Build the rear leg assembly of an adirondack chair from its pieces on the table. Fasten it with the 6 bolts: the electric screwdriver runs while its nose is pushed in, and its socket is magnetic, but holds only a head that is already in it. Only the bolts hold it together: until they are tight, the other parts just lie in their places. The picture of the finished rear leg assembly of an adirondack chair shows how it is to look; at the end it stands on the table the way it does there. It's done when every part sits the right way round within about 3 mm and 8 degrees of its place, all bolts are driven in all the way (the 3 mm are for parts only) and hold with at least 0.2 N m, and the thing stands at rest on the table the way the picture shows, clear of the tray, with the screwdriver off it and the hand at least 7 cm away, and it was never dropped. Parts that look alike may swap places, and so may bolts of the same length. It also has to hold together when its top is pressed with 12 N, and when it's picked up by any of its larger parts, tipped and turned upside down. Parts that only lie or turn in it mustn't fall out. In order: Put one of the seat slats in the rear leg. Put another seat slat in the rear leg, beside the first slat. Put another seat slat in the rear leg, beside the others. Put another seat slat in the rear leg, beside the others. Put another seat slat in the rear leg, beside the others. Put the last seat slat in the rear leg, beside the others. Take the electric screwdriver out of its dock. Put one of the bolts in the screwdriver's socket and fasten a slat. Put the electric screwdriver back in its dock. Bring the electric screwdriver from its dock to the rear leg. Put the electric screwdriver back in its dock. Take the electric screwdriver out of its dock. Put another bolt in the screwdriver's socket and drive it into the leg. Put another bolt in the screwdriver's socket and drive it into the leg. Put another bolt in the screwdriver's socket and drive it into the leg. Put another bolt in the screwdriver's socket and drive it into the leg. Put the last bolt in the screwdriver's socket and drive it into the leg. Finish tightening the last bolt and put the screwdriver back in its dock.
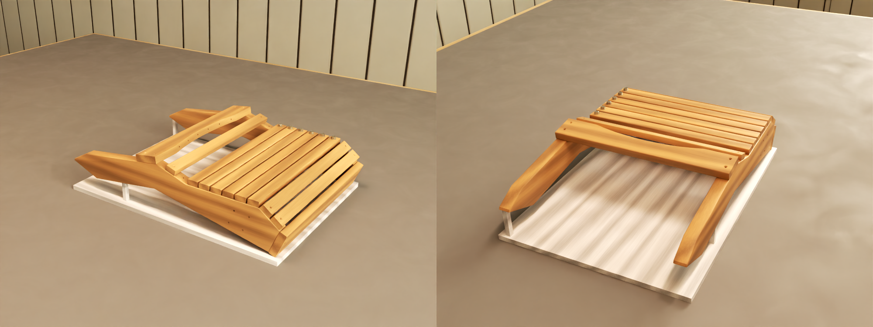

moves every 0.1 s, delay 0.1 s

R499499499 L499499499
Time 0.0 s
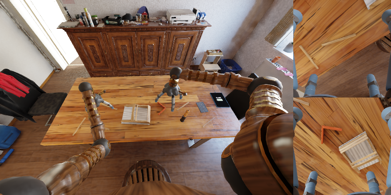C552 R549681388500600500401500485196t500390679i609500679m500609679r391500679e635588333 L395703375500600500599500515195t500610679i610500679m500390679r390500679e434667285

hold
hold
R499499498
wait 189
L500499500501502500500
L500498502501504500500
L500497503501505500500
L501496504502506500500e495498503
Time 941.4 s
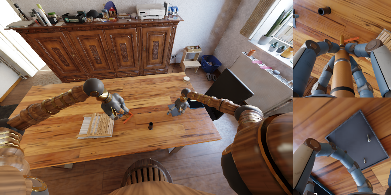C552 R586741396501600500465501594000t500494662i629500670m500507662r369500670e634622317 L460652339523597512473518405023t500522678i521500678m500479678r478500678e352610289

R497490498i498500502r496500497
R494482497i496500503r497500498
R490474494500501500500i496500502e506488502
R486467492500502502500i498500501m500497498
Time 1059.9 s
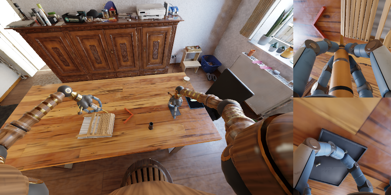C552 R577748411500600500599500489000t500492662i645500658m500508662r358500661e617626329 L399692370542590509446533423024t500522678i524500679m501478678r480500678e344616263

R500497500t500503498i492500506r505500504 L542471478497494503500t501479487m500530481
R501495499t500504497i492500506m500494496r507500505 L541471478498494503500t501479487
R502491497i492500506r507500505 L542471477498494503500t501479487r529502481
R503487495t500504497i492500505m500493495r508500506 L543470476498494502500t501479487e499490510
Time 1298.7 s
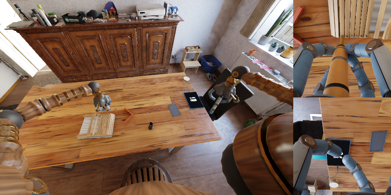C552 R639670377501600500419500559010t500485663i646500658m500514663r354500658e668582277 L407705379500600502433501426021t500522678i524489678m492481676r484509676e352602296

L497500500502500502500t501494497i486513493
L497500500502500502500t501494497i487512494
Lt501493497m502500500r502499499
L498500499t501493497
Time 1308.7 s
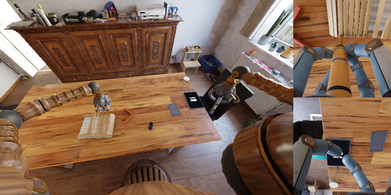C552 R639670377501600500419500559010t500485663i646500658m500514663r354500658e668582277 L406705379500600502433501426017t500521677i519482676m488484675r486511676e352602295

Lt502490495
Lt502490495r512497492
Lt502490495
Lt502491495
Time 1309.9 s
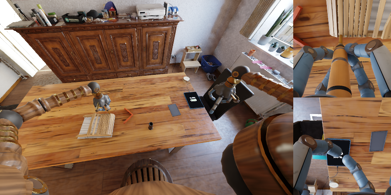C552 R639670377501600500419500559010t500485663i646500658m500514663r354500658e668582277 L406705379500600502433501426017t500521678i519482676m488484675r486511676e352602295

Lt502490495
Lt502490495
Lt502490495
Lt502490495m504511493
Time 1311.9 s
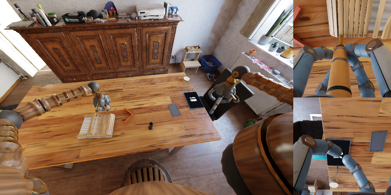C552 R639670377501600500419500559010t500485663i646500658m500514663r354500658e668582277 L406705379500600502433501426017t500521677i518482676m488485675r485511676e352602295

L500499499501500501500t502494497i491511496m506504498r506495497
L499499499501500502500t501495497i491511496m506503498r505495497
L498499499t501495498i491511496m506503499r505495498
L498499499501500501500t501496498i491511496r504496498
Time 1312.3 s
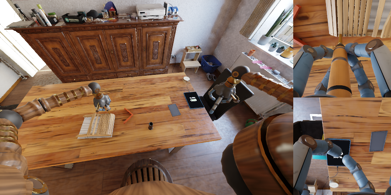C552 R639670377501600500419500559010t500485663i646500658m500514663r354500658e668582277 L406705380498600504433501426019t500522678i521483677m490484676r485510676e351602295

Lt501496498r504496498
Lt501496498i490511496m504503498r503496498
Lt501496498i490511496
Lt501496498
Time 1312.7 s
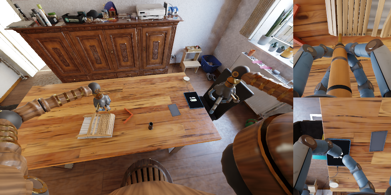C552 R639670377501600500419500559010t500485663i646500658m500514663r354500658e668582277 L406705380497600505433502426019t500522678i522484678m491483676r485508676e351602295

Lt501496498
Lt501496498i490511496r503497499
Lt501496498
Lt501496498m504503499
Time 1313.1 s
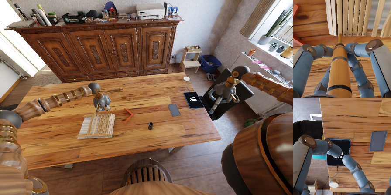C552 R639670377501600500419500559010t500485663i646500658m500514663r354500658e668582277 L406705380497600505433502426019t500522678i522485678m491483676r485508676e351602295

L499499499t501496498
L499499499500500501500t501496498
L499500499t501496498
Lt501496498
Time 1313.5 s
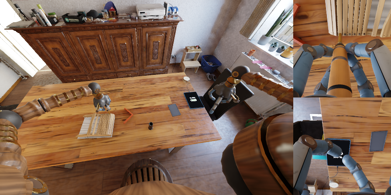C552 R639670377501600500419500559010t500485663i646500658m500514663r354500658e668582277 L406705380497600505433502426020t500522678i523485678m492483676r485508676e351602295

Lt501496498
Lt501496498
Lt501496498
Lt501496498
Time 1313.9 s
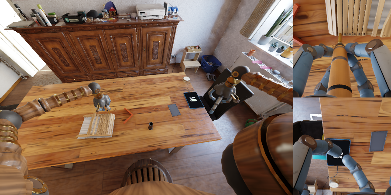C552 R639670377501600500419500559010t500485663i646500658m500514663r354500658e668582277 L406705380497600505433502426020t500522678i523485678m492483676r485508676e351602295

L499500499499500500500t501496498
L498499499498500499500t501496498
L498500499498500498500t501496498i490510496
L499500499t501496498
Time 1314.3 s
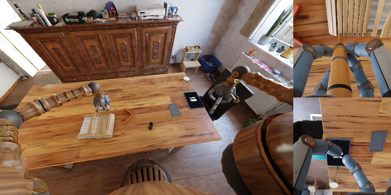C552 R639670377501600500419500559010t500485663i646500658m500514663r354500658e668582277 L406705380499600503433501426020t500522678i523485678m492483676r485508676e351602295

L500500498500500501500t501496498
L500500498501500502500t501496498
L500500498502500502500t501496498
Lt501496498
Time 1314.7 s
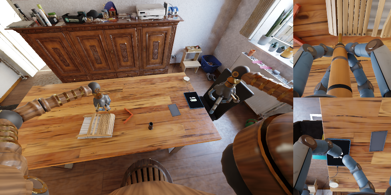C552 R639670377501600500419500559010t500485663i646500658m500514663r354500658e668582277 L406705380498600504433502426020t500523678i523485678m492483676r485508676e351602295

L499500499501500501500t501495498
Lt501495498
Lt501495498
Lt501495498
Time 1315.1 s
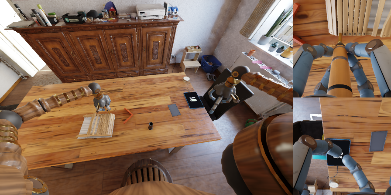C552 R639670377501600500419500559010t500485663i646500658m500514663r354500658e668582277 L406705380497600505433502426020t500523679i523486678m492483676r485508676e351602295

Lt501495498
Lt501494496i486509493m502505497r505498497
L498501499t501487493i476507487m500514492r514499492
L498502499t501486492i476505486m500516490r516499490
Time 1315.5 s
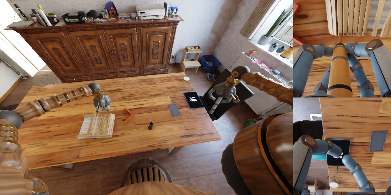C552 R639670377501600500419500559010t500485663i646500658m500514663r354500658e668582277 L406705380497600505433502426019t500522678i523486678m492484676r485508676e351602295

Lt500495498i491503496m501505497r506499497
Lt500501501i502502501m502497501r498499501
L499501500t500502501i503502502m502496502r497499501
Lt500503500i503502501m502496501r497499501
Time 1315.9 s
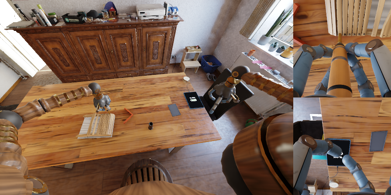C552 R639670377501600500419500559010t500485663i646500658m500514663r354500658e668582277 L406705380497600505433502426019t500523679i523484678m491484675r485509676e351602295

Lt500503500i503502500m501496501r497499500
Lt500505500i505504500m502493501r493499501
Lt500508500i510505500m504489501r487496501
Lt500506500i510512500m506490502r487494502
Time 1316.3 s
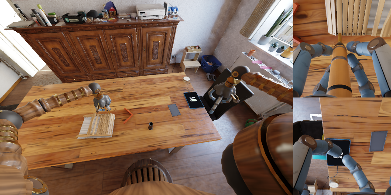C552 R639670377501600500419500559010t500485663i646500658m500514663r354500658e668582277 L406705380497600505433502426030t500528679i528486678m493478677r480507677e351602295

Li505512501m505492502
Li500509501r495496501
Lm502498501
Li498501500m501499500
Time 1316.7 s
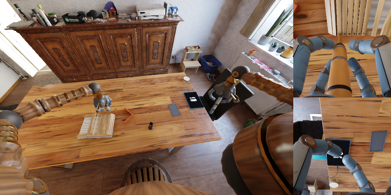C552 R639670377501600500419500559010t500485663i646500658m500514663r354500658e668582277 L406705380496600505433502426044t500532679i534499679m499469678r469501678e351602295

Lm501499500
L500501498499500499500
hold
L500501498498500498500
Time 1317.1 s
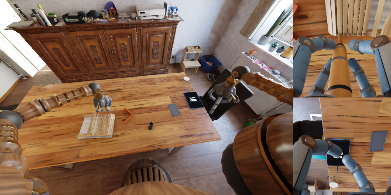C552 R639670377501600500419500559010t500485663i646500658m500514663r354500658e668582277 L406705380497600504433501426045t500532679i533500679m500468679r468500679e351602295

L501501497498500498500
L502501497498501498500
hold
L501501498499500499500e502499504
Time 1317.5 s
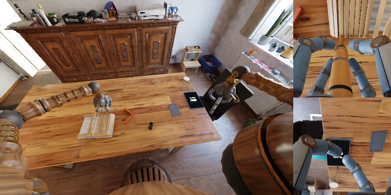C552 R639670377501600500419500559010t500485663i646500658m500514663r354500658e668582277 L407705379500600502433501426045t500532679i533500679m500468679r468500679e352602295

hold
hold
hold
Lt500495500i495500500m500505500r504500500
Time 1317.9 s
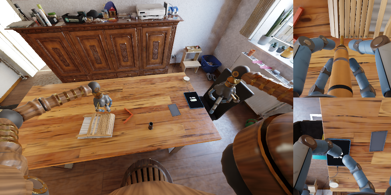C552 R639670377501600500419500559010t500485663i646500658m500514663r354500658e668581277 L407705379500600501433501426045t500532679i533500679m500468679r468500679e352602296

hold
Lt500495500i495500500m500505500r504500500
Lt500495500i495500500m500505500r505500500
Lt500495500i495500500m500505500
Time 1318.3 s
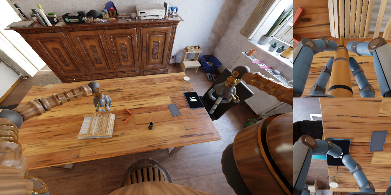C552 R639670377501600500419500559010t500485663i646500658m500514663r354500658e668581277 L407705379500600501433501426035t500527679i528500679m500473679r472500679e352602296

Lt500495500i494500500m500505500r505500500
Lt500495500i499500500m500505500r505500500
Lt500500499m500501500r505500500
Lt500501499r505500500
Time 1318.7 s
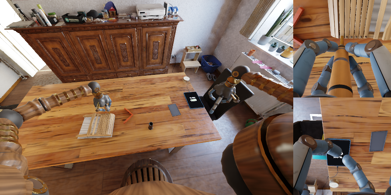C552 R639670377501600500419500559010t500485663i646500658m500514663r354500658e668581277 L407705379500600501433501426027t500523680i525499680m500476680r477500679e352602296

Lt500495498i493501497m500506497r504500498
Lt500486494i481500491m500518491r515500491
Lt500478489i471500483m500529483r526500483
Lt500477486i467500479m500533479r530500480
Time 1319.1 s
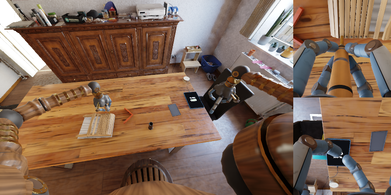C552 R639670377501600500419500559010t500485663i646500658m500514663r354500658e668581277 L407705379500600501433501426024t500522679i524500679m500478679r479500678e352602296

Li468501480
Lr529500481
Lt500478487m501532480
hold
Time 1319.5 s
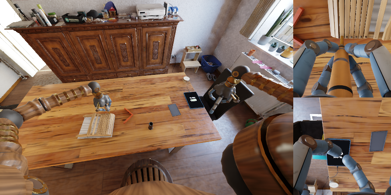C552 R639670377501600500419500559010t500485663i646500658m500514663r354500658e668581277 L407705379500600501433501426023t500521679i523499679m499478679r480500678e352602296

hold
hold
hold
hold
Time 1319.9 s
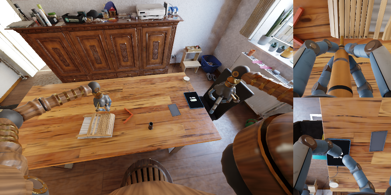C552 R639670377501600500419500559010t500485663i646500658m500514663r354500658e668581277 L407705379500600501433501426023t500521679i523499679m500478679r480500678e352602296

hold
hold
hold
hold
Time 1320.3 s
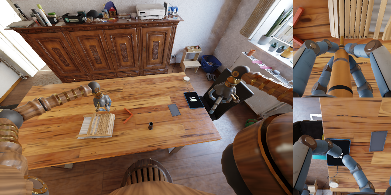C552 R639670377501600500419500559010t500485663i646500658m500514663r354500658e668581277 L407705379500600501433501426023t500521679i523499679m500478679r480500678e352602296

hold
hold
hold
hold
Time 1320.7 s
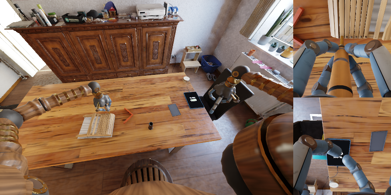C552 R639670377501600500419500559010t500485663i646500658m500514663r354500658e668581277 L407705379500600501433501426023t500521679i523499679m500478679r480500678e352602296

hold
hold
hold
L498500499501500498500
